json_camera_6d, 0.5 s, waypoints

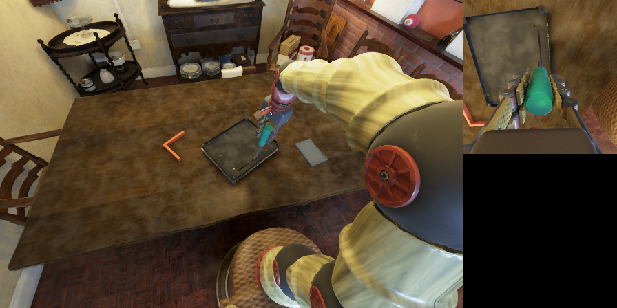R 134 -73 737, -9 47 88, 60 73 -34, 33. Base. Camera 1536, 0 -57 -82
{"arm": {"position": [0.134, -0.073, 0.737], "rotation": [0.796, -0.496, 0.346, 0.599, 0.727, -0.335], "gripper": 0.033}, "base": [0.000, 0.000, 0.000]}

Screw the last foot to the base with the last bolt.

{"arm": {"position": [0.130, -0.066, 0.744], "rotation": [0.804, -0.490, 0.337, 0.590, 0.732, -0.342], "gripper": 0.000}, "base": [0.000, 0.000, 0.000]}
